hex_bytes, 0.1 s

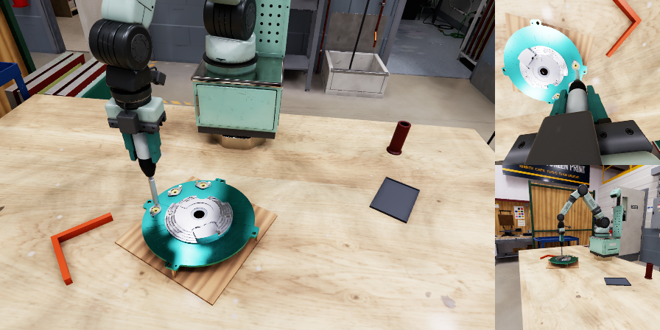R -200 398 527, 0 100 1, -99 0 13, 35. Camera 600, 2 62 78, 100 -3 0

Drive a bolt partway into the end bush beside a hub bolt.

800800800800800800FFF
